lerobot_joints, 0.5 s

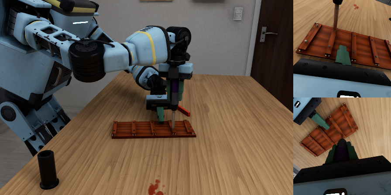R joints 95 34 -63 82 71 -102 -36, 580 -232 149, 1 0 -100, 98 -20 1, 30. L joints 73 5 -71 67 -96 32 -45, 532 -165 23, 17 -85 -50, -98 -19 -1, 0. Torso joints 420. Base. Camera 581 -1079 431, -11 94 -32, 99 12 1
{"right_j1.pos": 94.6, "right_j2.pos": 33.7, "right_j3.pos": -63.1, "right_j4.pos": 81.8, "right_j5.pos": 70.7, "right_j6.pos": -101.6, "right_j7.pos": -36.4, "right_grip.pos": 27, "left_j1.pos": 72.8, "left_j2.pos": 5.1, "left_j3.pos": -70.9, "left_j4.pos": 66.9, "left_j5.pos": -96.2, "left_j6.pos": 32.3, "left_j7.pos": -45.1, "left_grip.pos": 0, "t1.pos": 420.0, "forward.pos": 0.0, "left.pos": 0.0, "turn_left.pos": 0.0}

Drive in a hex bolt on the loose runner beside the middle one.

{"right_j1.pos": 94.2, "right_j2.pos": 33.6, "right_j3.pos": -63.2, "right_j4.pos": 81.2, "right_j5.pos": 70.6, "right_j6.pos": -101.0, "right_j7.pos": -36.9, "right_grip.pos": 0, "left_j1.pos": 72.8, "left_j2.pos": 4.5, "left_j3.pos": -71.6, "left_j4.pos": 65.1, "left_j5.pos": -96.6, "left_j6.pos": 33.1, "left_j7.pos": -45.1, "left_grip.pos": 0, "t1.pos": 419.1, "forward.pos": 0.0, "left.pos": 0.0, "turn_left.pos": 0.0}
